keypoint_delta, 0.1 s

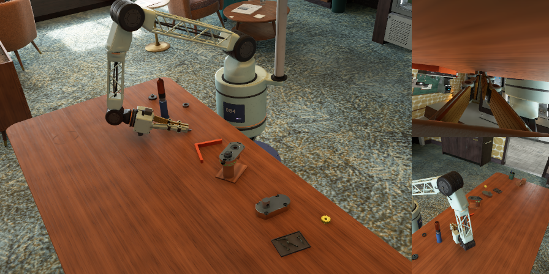R -179 1137 1735, 94 33 7, -7 0 100, 8. Base. Camera 1161, -3 57 82, 100 6 0

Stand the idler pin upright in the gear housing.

R501487498499502509500502493 B500500500
